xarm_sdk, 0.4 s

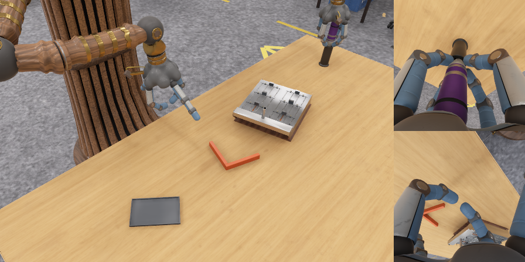R 514 -81 891, 11 10 -99, -1 99 10, 13, tips 0 -16 163, 146 0 158, 0 16 163, -146 0 157. L 644 774 879, 6 3 -100, -15 -99 -4, 26, tips 0 24 177, 26 -2 177, -3 -21 176, -19 2 176. Base. Camera 1260 -660 1630, -53 51 -68, 69 72 0
right.set_servo_cartesian([513.9, -80.8, 891.1, 174.2, 6.5, 180.0])
right.set_gripper_position(55)
right.move_thumb(0.0, -16.3, 163.0)
right.move_index(145.9, -0.3, 157.7)
right.move_middle(0.0, 16.0, 163.1)
right.move_ring(-146.2, -0.3, 157.2)
left.set_servo_cartesian([644.2, 773.7, 878.5, -177.9, -3.3, -8.7])
left.set_gripper_position(112)
left.move_thumb(0.0, 24.3, 176.5)
left.move_index(26.5, -2.2, 177.0)
left.move_middle(-3.1, -21.1, 176.3)
left.move_ring(-19.3, 2.3, 176.3)
base.move(0.0, 0.0, 0.0)

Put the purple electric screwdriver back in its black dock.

right.set_servo_cartesian([513.8, -80.8, 891.3, 174.2, 6.5, 179.9])
right.move_index(145.1, -0.3, 157.6)
right.move_middle(0.0, 16.1, 163.0)
right.move_ring(-146.9, -0.3, 156.5)
left.set_servo_cartesian([644.1, 773.0, 876.5, -177.9, -3.2, -8.7])
left.set_gripper_position(176)
left.move_thumb(0.0, 30.0, 179.0)
left.move_index(34.7, 1.2, 179.2)
left.move_middle(0.3, -30.4, 179.0)
left.move_ring(-30.1, 0.3, 178.7)
base.move(0.1, 0.0, 0.0)
